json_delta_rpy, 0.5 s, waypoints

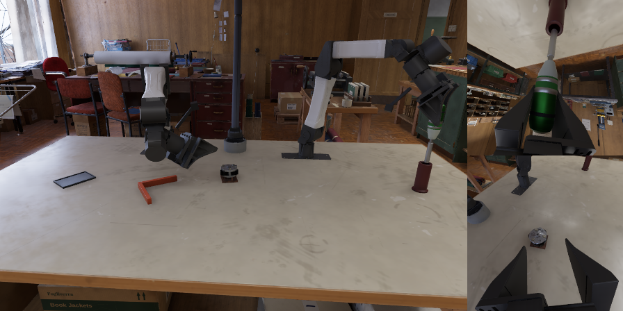R 376 -54 140, -38 73 -56, 84 53 13, 72. L 355 637 232, 46 53 -71, -75 66 0, 36. Camera 1361 104 476, -94 -8 -35, -8 100 0

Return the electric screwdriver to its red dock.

{"right": {"rotation": {"roll": 0.0, "pitch": 0.1, "yaw": 0.0}}, "left": {"position": {"x": -1.5, "y": -1.8, "z": -60.2}, "rotation": {"roll": 0.1, "pitch": -0.1, "yaw": 0.0}, "grip": 0.35}}
